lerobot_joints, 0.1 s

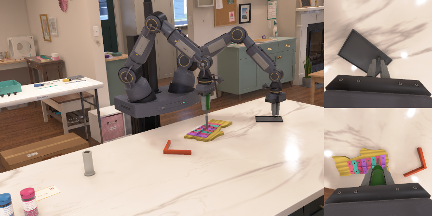R joints -36 48 -10 94 -13 49 17, 454 2 928, -1 0 -100, 35 -94 0, 29. L joints 29 52 -9 73 -14 44 -36, 498 484 792, 0 -1 -100, 20 98 -1, 12. Torso joints 540. Base. Camera 1759 -1112 1434, -80 52 -28, 56 83 -7
{"right_j1.pos": -35.5, "right_j2.pos": 47.6, "right_j3.pos": -10.3, "right_j4.pos": 93.6, "right_j5.pos": -13.1, "right_j6.pos": 49.5, "right_j7.pos": 16.6, "right_grip.pos": 26, "left_j1.pos": 28.8, "left_j2.pos": 52.5, "left_j3.pos": -8.7, "left_j4.pos": 73.0, "left_j5.pos": -13.6, "left_j6.pos": 44.2, "left_j7.pos": -36.3, "left_grip.pos": 10, "t1.pos": 539.7, "forward.pos": 0.0, "left.pos": 0.0, "turn_left.pos": 0.0}

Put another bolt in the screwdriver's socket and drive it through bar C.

{"right_j1.pos": -35.4, "right_j2.pos": 47.4, "right_j3.pos": -10.2, "right_j4.pos": 93.8, "right_j5.pos": -13.0, "right_j6.pos": 49.2, "right_j7.pos": 16.4, "right_grip.pos": 0, "left_j1.pos": 28.8, "left_j2.pos": 52.4, "left_j3.pos": -8.7, "left_j4.pos": 73.1, "left_j5.pos": -13.6, "left_j6.pos": 44.1, "left_j7.pos": -36.2, "left_grip.pos": 10, "t1.pos": 539.8, "forward.pos": 0.0, "left.pos": -0.1, "turn_left.pos": 0.0}
